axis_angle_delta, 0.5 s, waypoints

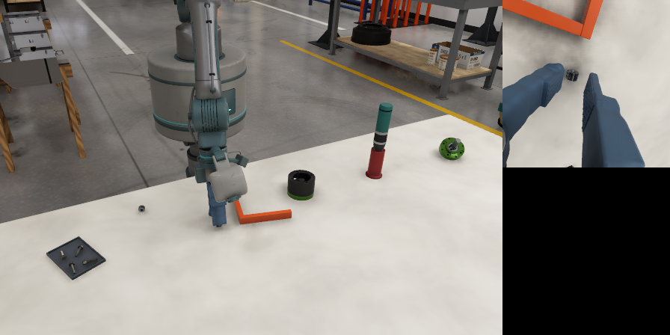R 640 -200 34, 23 -5 -97, 95 -22 23, 30. Base. Camera 1380 -500 635, -77 40 -50, 46 89 1

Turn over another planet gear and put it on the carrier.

position: -0.3 1.2 -1.0; rotation: -0.47 0.44 -0.77 0.7; gripper: 2.0
